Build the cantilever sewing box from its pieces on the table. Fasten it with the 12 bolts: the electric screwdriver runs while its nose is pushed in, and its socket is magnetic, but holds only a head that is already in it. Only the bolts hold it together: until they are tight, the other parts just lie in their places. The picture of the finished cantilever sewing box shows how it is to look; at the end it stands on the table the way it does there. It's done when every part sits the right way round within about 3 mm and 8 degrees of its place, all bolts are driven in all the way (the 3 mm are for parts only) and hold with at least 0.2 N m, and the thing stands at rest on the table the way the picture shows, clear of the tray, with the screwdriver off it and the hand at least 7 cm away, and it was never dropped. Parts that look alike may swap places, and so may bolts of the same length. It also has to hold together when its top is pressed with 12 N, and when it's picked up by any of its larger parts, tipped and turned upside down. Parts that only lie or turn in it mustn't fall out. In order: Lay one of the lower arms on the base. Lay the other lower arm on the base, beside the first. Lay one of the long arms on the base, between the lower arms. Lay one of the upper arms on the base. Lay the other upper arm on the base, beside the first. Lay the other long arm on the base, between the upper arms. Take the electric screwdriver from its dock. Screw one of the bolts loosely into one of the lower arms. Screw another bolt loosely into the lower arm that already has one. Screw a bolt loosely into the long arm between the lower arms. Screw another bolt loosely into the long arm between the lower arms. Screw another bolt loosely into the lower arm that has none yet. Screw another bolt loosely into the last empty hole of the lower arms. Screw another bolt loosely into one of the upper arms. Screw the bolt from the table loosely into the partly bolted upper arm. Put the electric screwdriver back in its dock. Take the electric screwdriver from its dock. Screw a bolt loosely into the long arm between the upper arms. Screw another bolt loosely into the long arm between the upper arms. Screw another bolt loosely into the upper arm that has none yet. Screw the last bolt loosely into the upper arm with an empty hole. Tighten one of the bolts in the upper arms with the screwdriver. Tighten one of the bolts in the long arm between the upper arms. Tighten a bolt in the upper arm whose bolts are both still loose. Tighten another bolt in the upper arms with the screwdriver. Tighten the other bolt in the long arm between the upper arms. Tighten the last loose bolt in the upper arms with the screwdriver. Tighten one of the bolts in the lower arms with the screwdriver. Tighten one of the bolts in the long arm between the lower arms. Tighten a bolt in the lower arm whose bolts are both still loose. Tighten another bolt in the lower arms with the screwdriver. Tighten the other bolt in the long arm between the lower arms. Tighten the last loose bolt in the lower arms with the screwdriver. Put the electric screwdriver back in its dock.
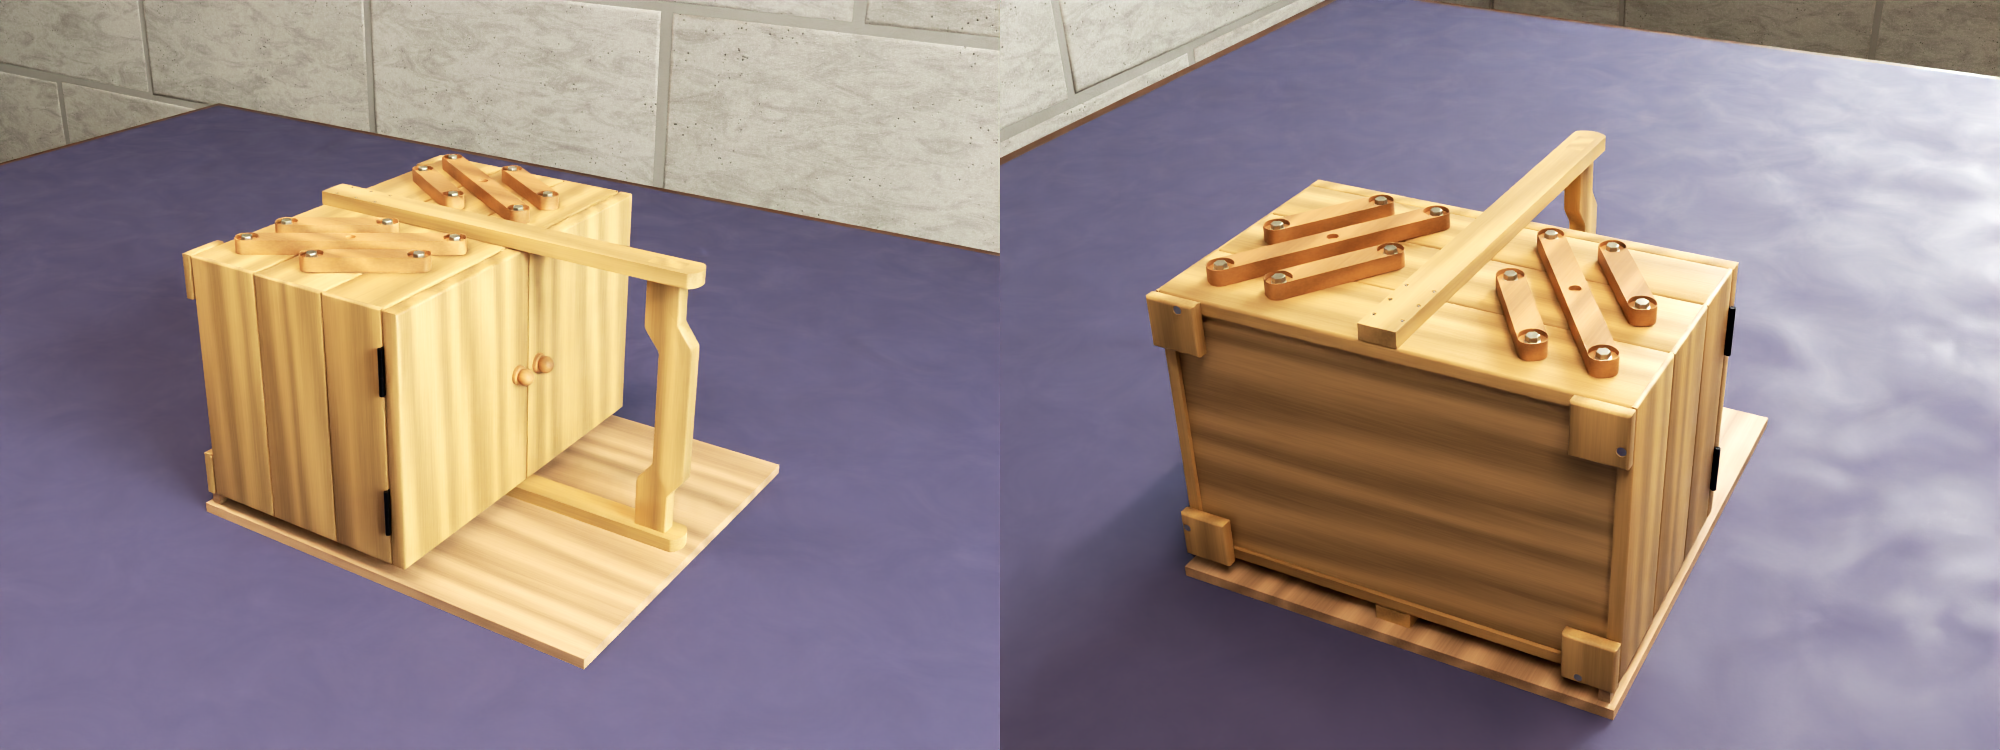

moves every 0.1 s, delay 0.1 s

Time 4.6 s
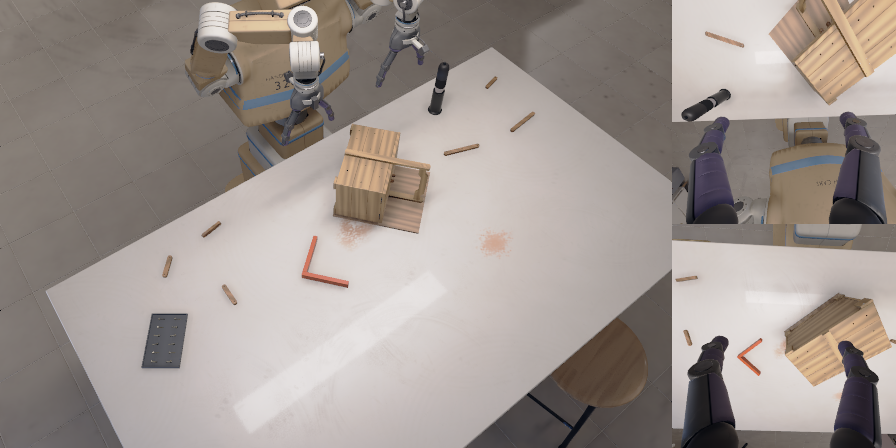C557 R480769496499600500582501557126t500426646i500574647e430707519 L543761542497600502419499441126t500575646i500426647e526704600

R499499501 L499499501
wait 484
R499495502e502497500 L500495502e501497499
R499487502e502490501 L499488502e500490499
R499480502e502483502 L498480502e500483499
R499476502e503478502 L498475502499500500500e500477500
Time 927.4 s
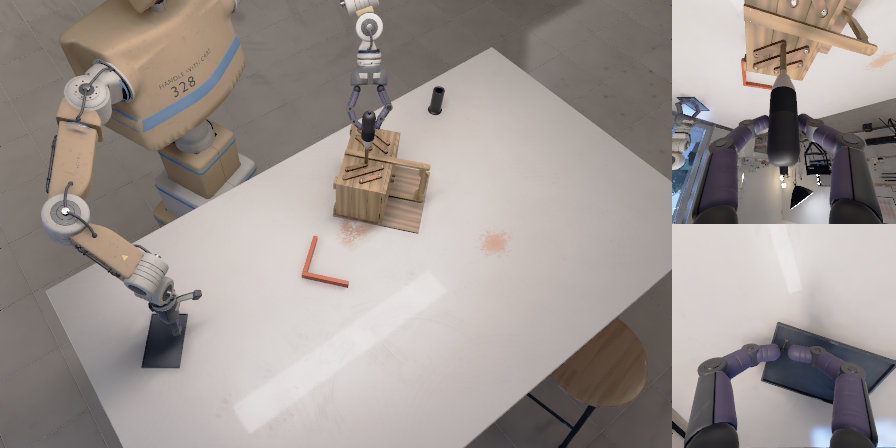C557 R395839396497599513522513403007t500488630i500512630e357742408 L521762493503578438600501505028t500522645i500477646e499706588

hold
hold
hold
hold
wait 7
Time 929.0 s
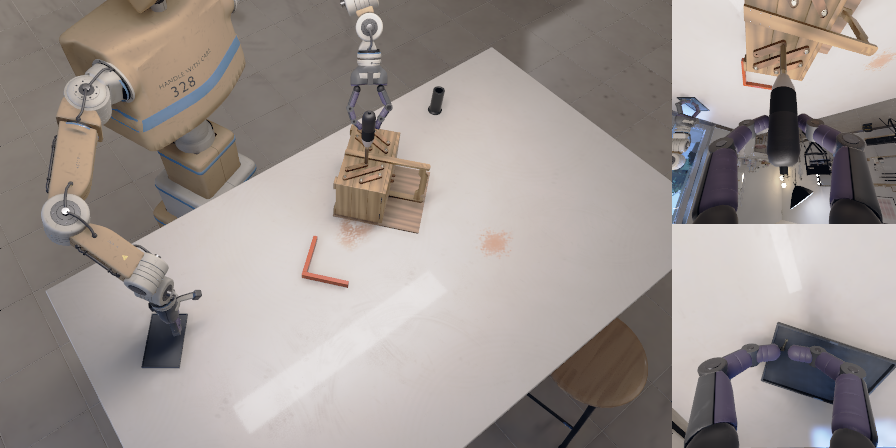C557 R395839396497599513522513403007t500488630i500512630e357742408 L521762493503578438600501505028t500522645i500477646e499706588

hold
L499498502
hold
L499499502
L499500502
hold
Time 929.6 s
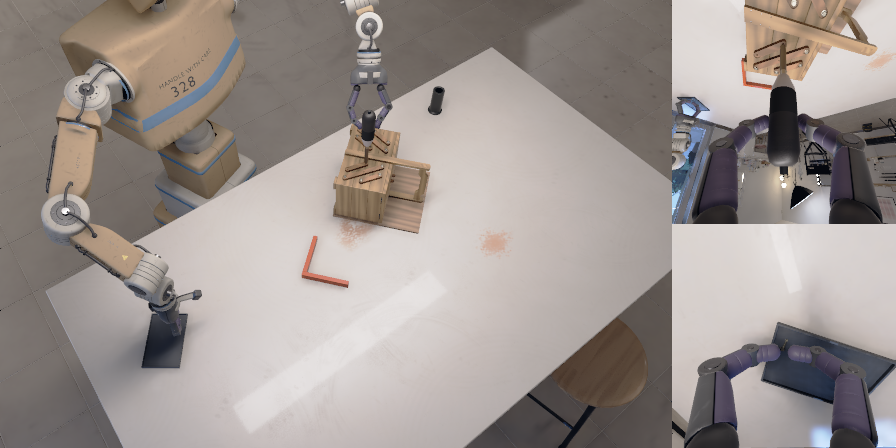C557 R395839396497599513522513403007t500488630i500512630e357742408 L521762493503578438600501505028t500522645i500477646e499706588

L499500502
hold
L499498502
L500498502
hold
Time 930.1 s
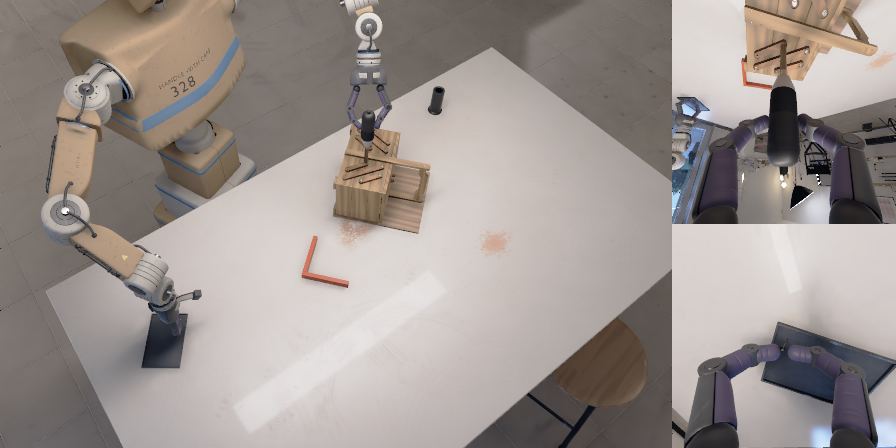C557 R395839396497599513522513403007t500488630i500512630e357742408 L521762493503578438600501505028t500522645i500477646e499706588

hold
hold
hold
hold
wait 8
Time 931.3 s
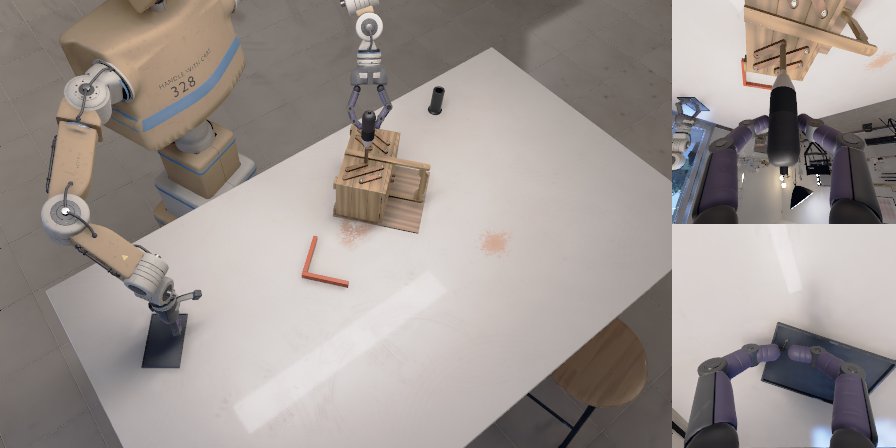C557 R395839396497599513522513403007t500488630i500512630e357742408 L521762493503578438600501505028t500522645i500477646e499706588

hold
hold
hold
hold
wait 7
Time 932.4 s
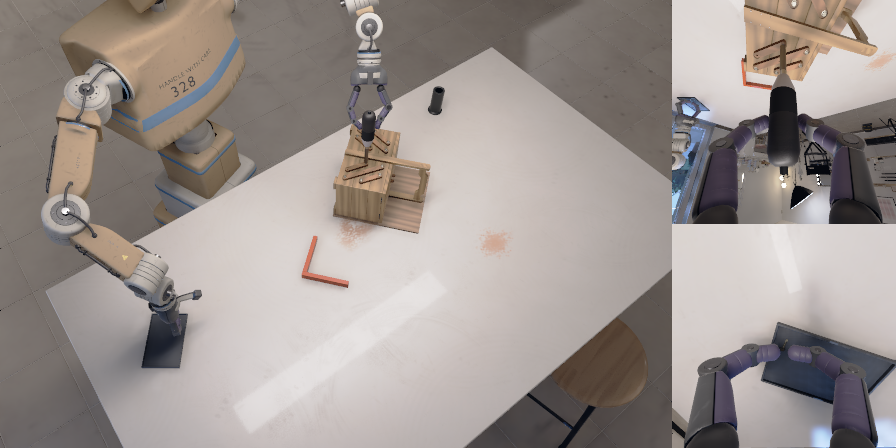C557 R395839396497599513522513403007t500488630i500512630e357742408 L521762493503578438600501505028t500522645i500477646e499706588

hold
hold
hold
hold
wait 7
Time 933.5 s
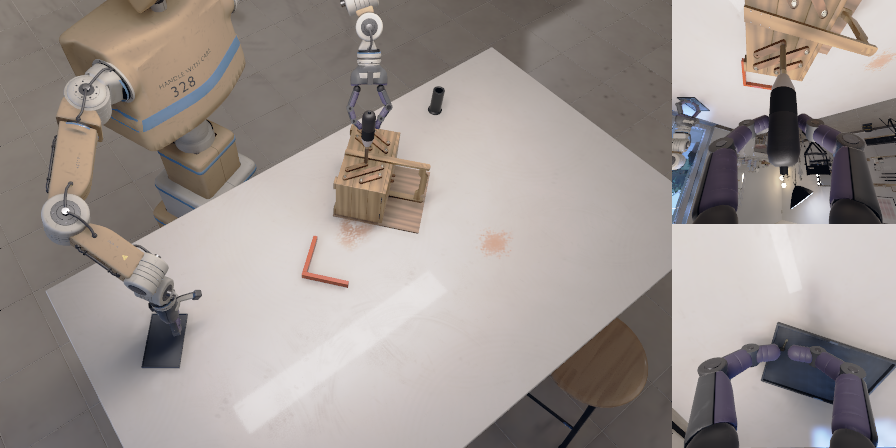C557 R395839396497599513522513403007t500488630i500512630e357742408 L521762493503578438600501505028t500522645i500477646e499706588

L499497502
L499496501
hold
hold
L499498502
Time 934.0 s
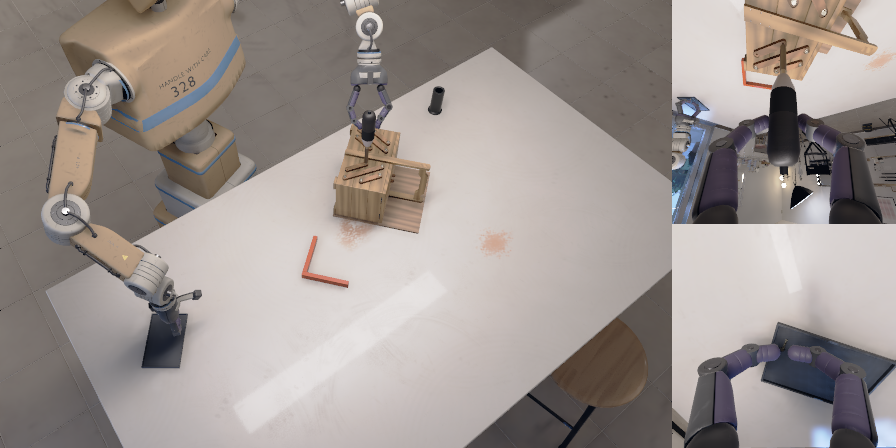C557 R395839396497599513522513403007t500488630i500512630e357742408 L521762493503578438600501505028t500522645i500477646e499706588

L499499502
L499500502
L500500502
L500500502
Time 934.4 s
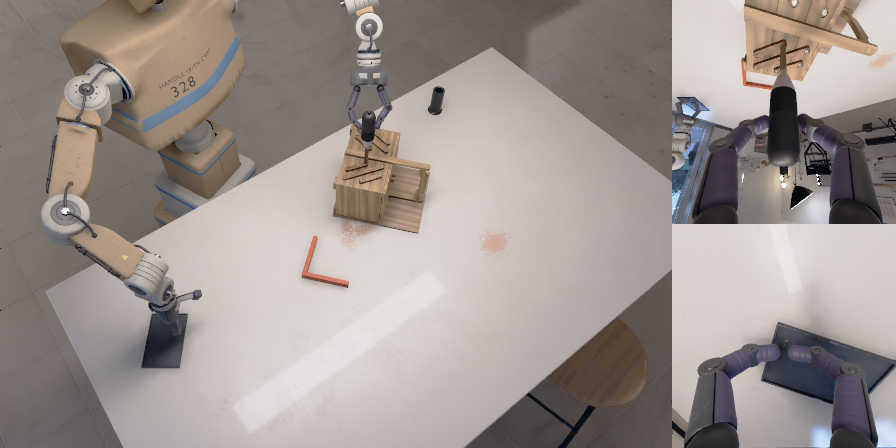C557 R395839396497599513522513403007t500488630i500512630e357742408 L521762493503578438600501505028t500522645i500477646e499706588

hold
hold
L499498502
hold
hold
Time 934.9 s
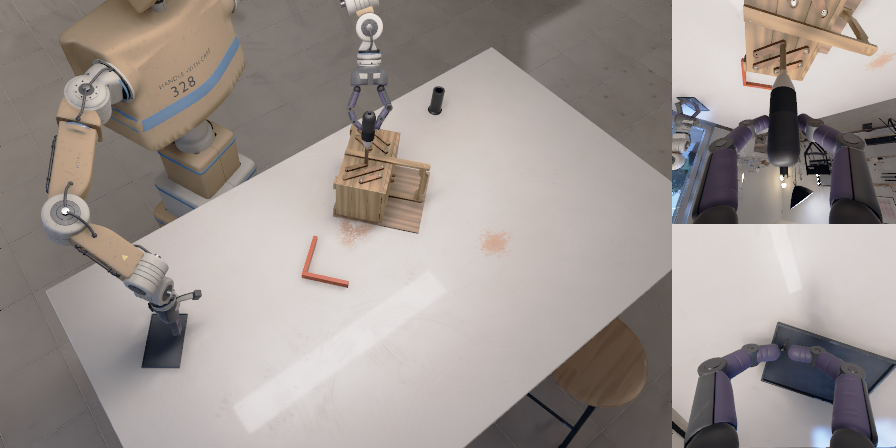C557 R395839396497599513522513403007t500488630i500512630e357742408 L521762493503578438600501505028t500522645i500477646e499707588

hold
hold
hold
hold
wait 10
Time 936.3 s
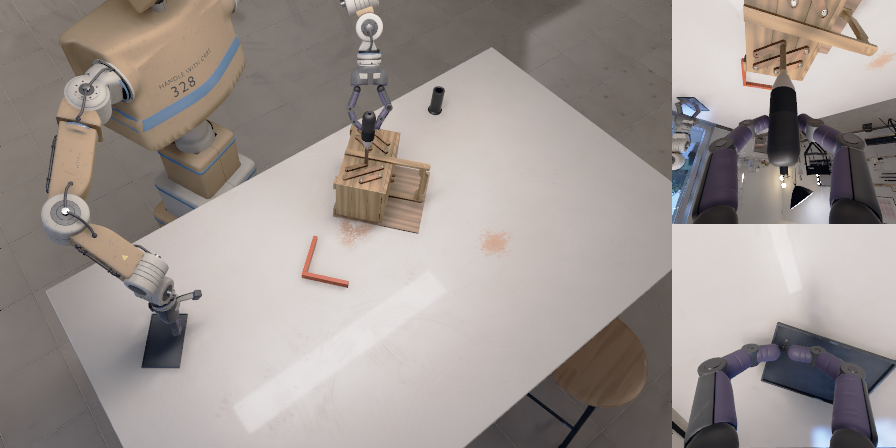C557 R395839396497599513522513403007t500488630i500512630e357742408 L521762493503578438600501505028t500522645i500477646e499707588

hold
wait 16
L499499502
L499501502
L499503503
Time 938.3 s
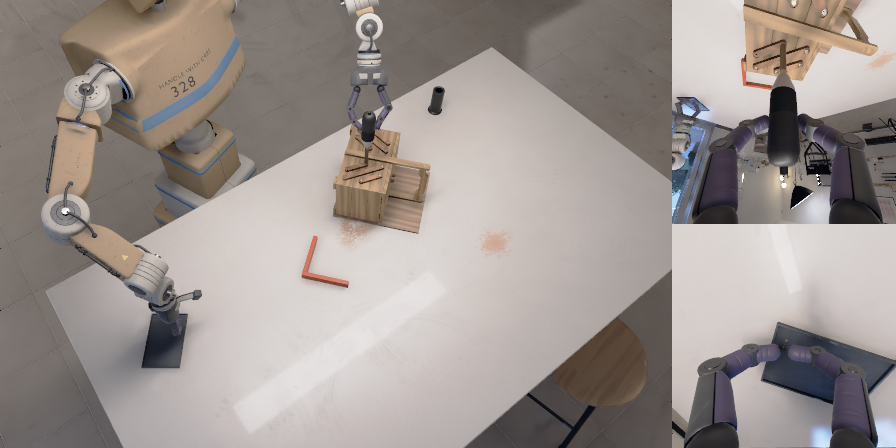C557 R395839396497599513522513403007t500488630i500512630e357742408 L521763493503578438600501505028t500522645i500477646e499707588

L500504503
L500504502
hold
hold
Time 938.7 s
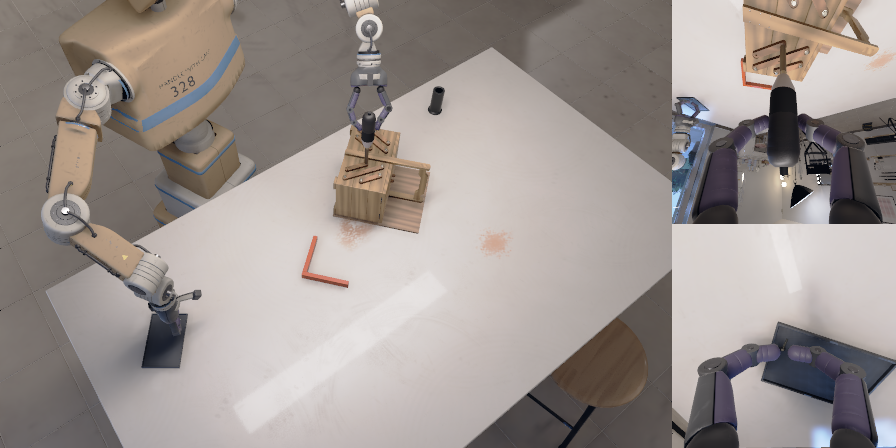C557 R395839396497599513522513403007t500488630i500512630e357742408 L521763493503578438600500505028t500522645i500477646e499707588

L500504502
hold
L499503503
hold
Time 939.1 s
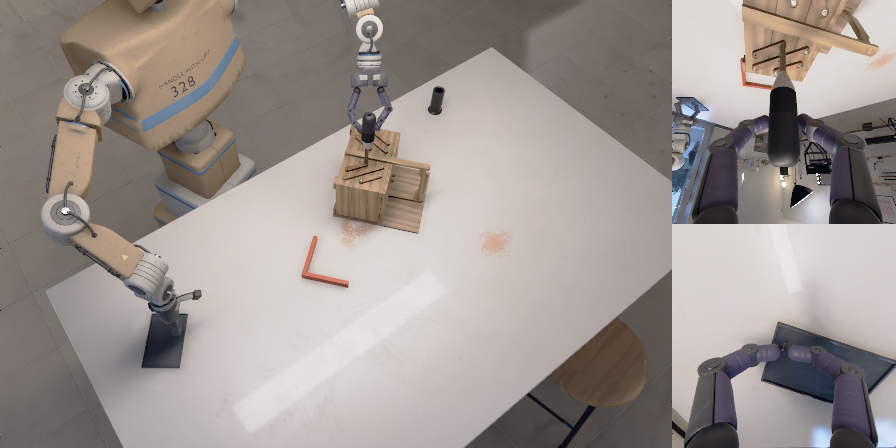C557 R395839396497599513522513403007t500488630i500512630e357742408 L521764493503578437600500505028t500522645i500477646e499707588

hold
hold
hold
hold
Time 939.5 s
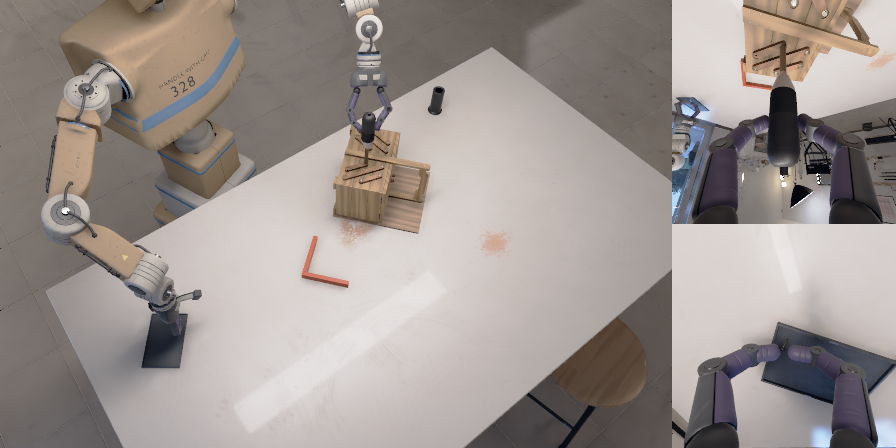C557 R395839396497599513522513403007t500488630i500512630e357742408 L521764493503578437600500505028t500522645i500477646e499707588

hold
hold
L500500502
L500498502
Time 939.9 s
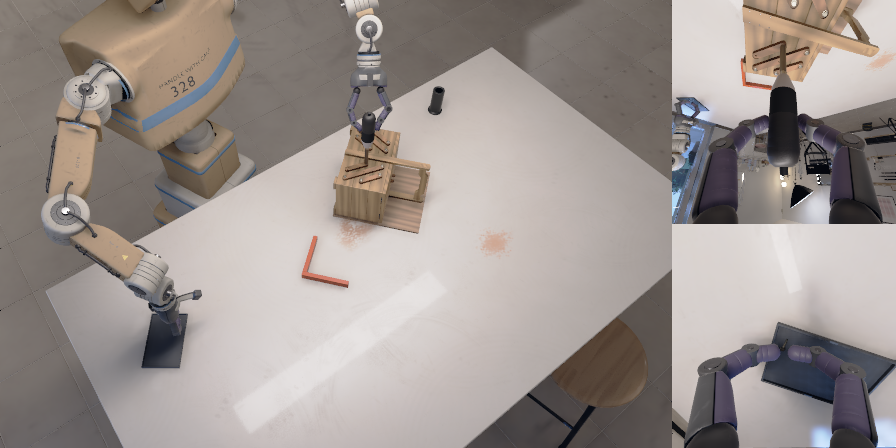C557 R395839396497599513522513403007t500488630i500512630e357742408 L521763493503578438600501505028t500522645i500477646e499707588

L499497502
L498497502
L499495502
L499493502
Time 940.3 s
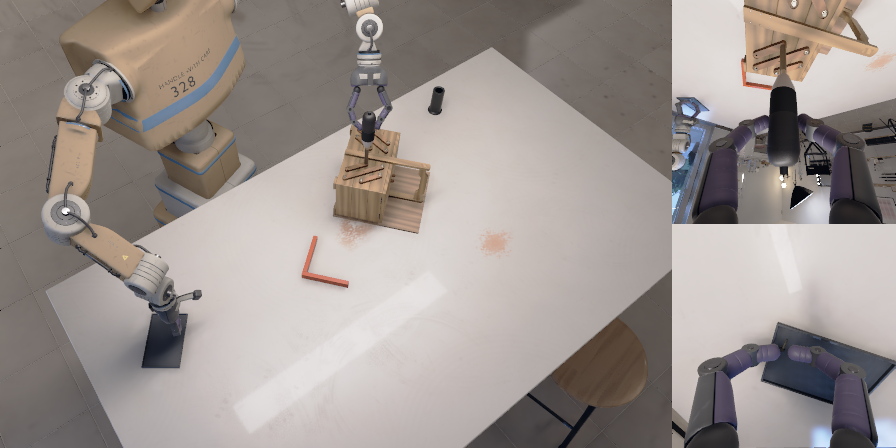C557 R395839396497599513522513403007t500488630i500512630e357742408 L521763493503579438600501505028t500522645i500477646e499707588

L499490502
L499489502
L499490502
L499492502
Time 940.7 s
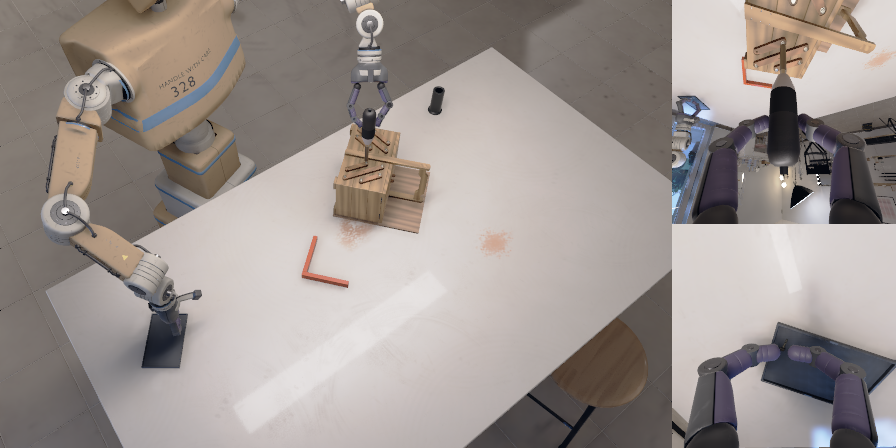C557 R395839396497599513522513403007t500488630i500512630e357742408 L521760493503578438600501505028t500522645i500477646e499705588

L500494502
hold
hold
L499498502
hold
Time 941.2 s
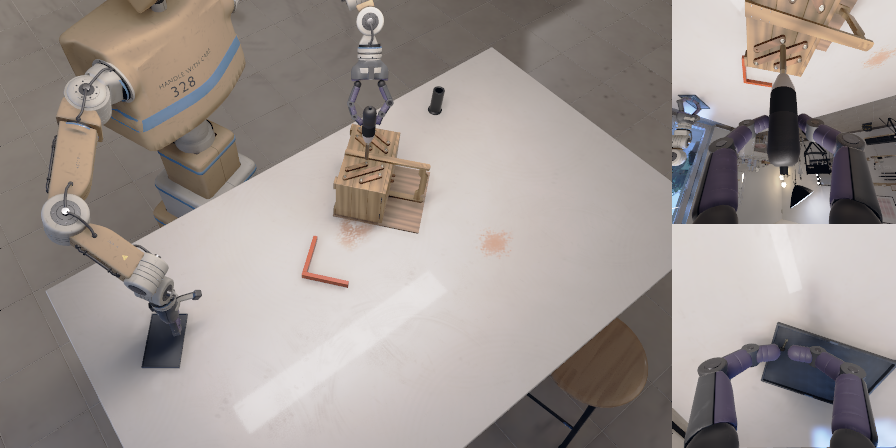C557 R395839396497599513522513403007t500488630i500512630e357742408 L521758493503578438600501505028t500522645i500477646e498704588

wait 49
R499500502
R498503502500499500500
R498504501
R499503501500499500500
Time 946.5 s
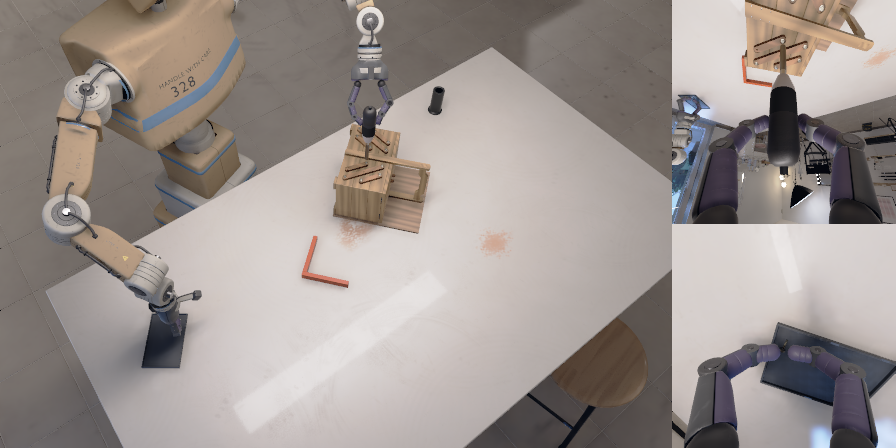C557 R395840395497599513523513404007t500488630i500512630e357743408 L521758493503578438600501505028t500522645i500477646e498704588

R500502502
R500502502
R500502502
R500501502
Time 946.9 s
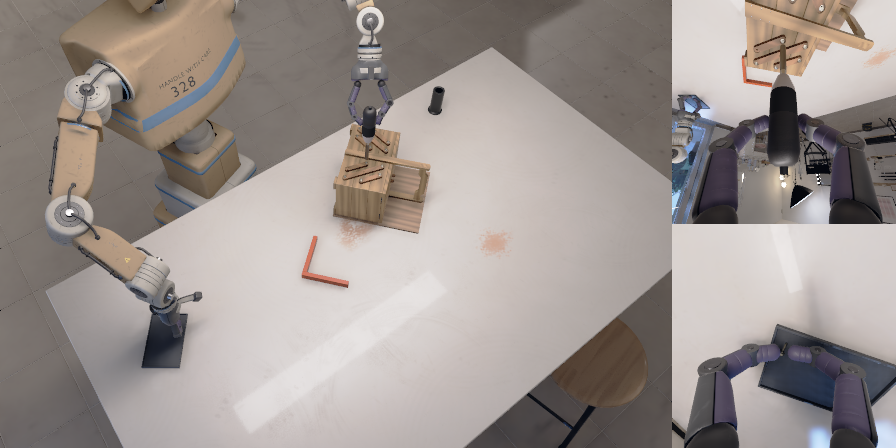C557 R395842396497599513523514404007t500488630i500512630e358744408 L521758493503578438600501505028t500522645i500477646e498704588

R500501501
R500498501
Rt500499501
R499498502t500499501
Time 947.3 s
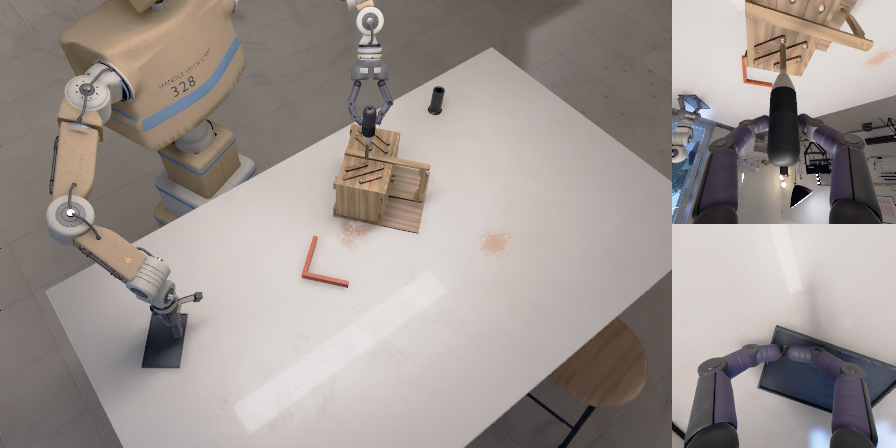C557 R395842396497599513523514404007t500488629i500512630e358744408 L521758493503578438600501505028t500522645i500477646e498704588

hold
hold
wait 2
R500499501
R500501501t500504501i500496500
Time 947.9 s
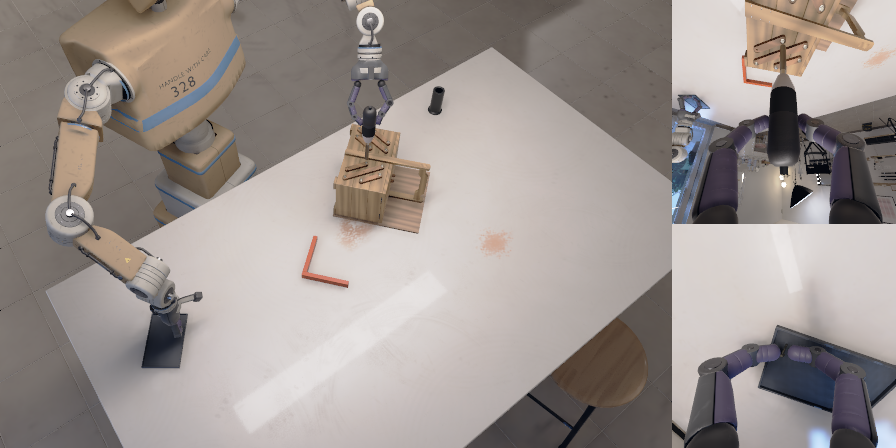C557 R395842396497599513523514404007t500488630i500512630e358744408 L521758493503578438600501505028t500522645i500477646e498704588

hold
Rt500504501i500496501
Rt500503501i500496501
Rt500501501i500498501
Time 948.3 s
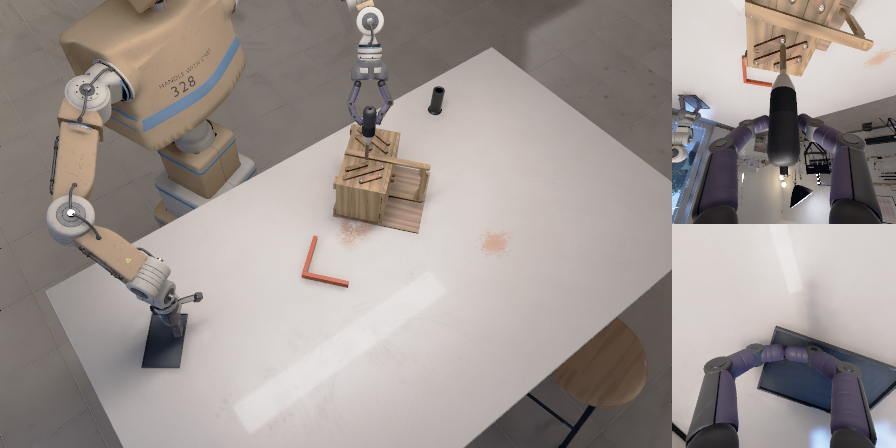C557 R395842396497599513523514404000t500492630i500508630e359744408 L521758493503578438600501505028t500522645i500477646e498704588

Rt500501499i500497499
Rt500504497i500493496
R499498502t500505496i500491494
R499495501499500500500
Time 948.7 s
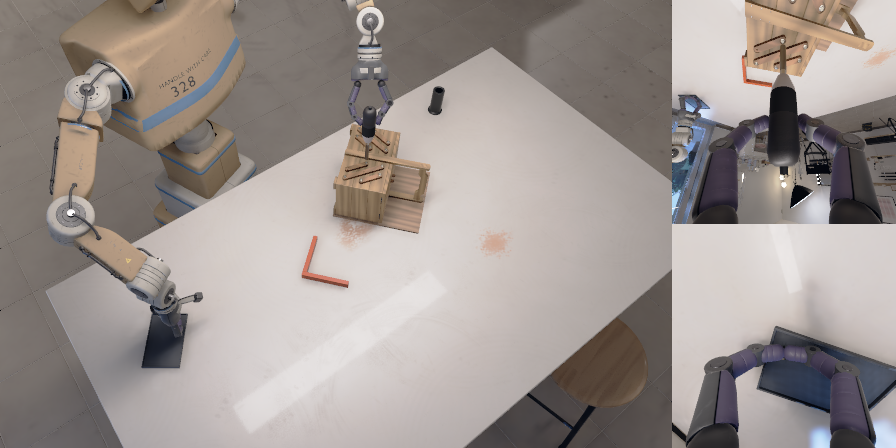C557 R395842396497599513523514404000t500493630i500507630e358744408 L521758493503578438600501505028t500522645i500477646e498704588

R500494496495500499500t500506496
R501496491491500497500i500491495
R502498489489500497500
R501499489489500497500
